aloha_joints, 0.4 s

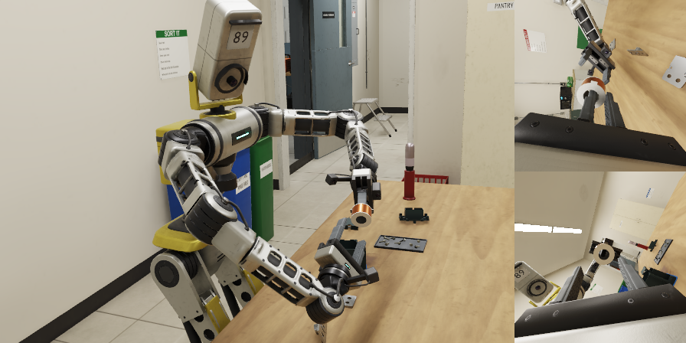R joints 69 47 -112 65 33 90 -74, 468 -176 206, 1 92 39, 50 34 -80, 64. L joints 85 32 -102 101 -56 9 -137, 470 -84 222, 22 -91 -35, -1 35 -94, 17. Torso joints 399. Base. Camera 789 -1313 667, -42 87 -25, 90 42 -6
[1.476, 0.554, -1.774, 1.756, -0.978, 0.164, -2.395, 0.15, 1.206, 0.819, -1.950, 1.137, 0.580, 1.568, -1.287, 0.58, 0.399, 0.000, 0.000, 0.000]

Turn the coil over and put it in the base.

[1.916, 0.539, -2.117, 1.817, -0.998, 0.352, -2.066, 0.12, 1.550, 1.197, -2.073, 1.549, 0.326, 1.153, -1.155, 0.90, 0.400, 0.000, 0.000, 0.000]
